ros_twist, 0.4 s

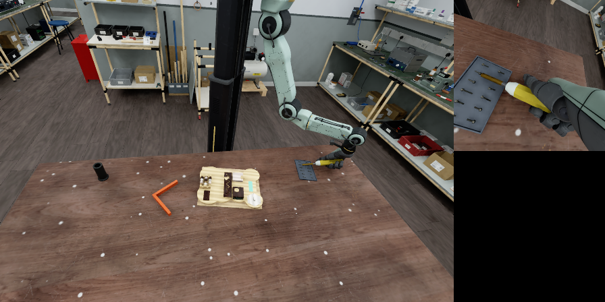R 587 -92 773, 7 -52 -85, -14 84 -53, 0, tips 79 115 95, 28 44 91, 7 39 71, -14 37 61. Base. Camera 327 -1051 1592, -26 69 -68, 90 43 9

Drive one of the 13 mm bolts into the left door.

twist: {linear: {x: -0.013, y: -0.002, z: -0.003}, angular: {x: 0.00, y: 0.00, z: 0.00}}
gripper: {position: 0.000}
thumb: {thumb_x: 0.000, thumb_y: 0.000, thumb_z: 0.000}
index: {index_x: 0.000, index_y: 0.000, index_z: -0.002}
middle: {middle_x: 0.000, middle_y: 0.000, middle_z: 0.000}
ring: {ring_x: 0.000, ring_y: 0.000, ring_z: 0.000}
cmd_vel: {linear: {x: 0.000, y: 0.000}, angular: {z: 0.000}}
